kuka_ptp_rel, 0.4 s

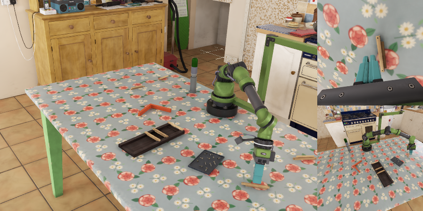R joints -50 63 20 50 -49 60 -75, 370 544 46, 30 21 -93, -69 -63 -36, 4. Camera 1245 1129 814, -53 -73 -43, -82 58 2

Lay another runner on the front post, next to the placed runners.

PTP_REL {A1 -0.42, A2 1.67, A3 -0.20, A4 -1.25, A5 -0.10, A6 -0.66, A7 0.11}
GRIP(7.2)
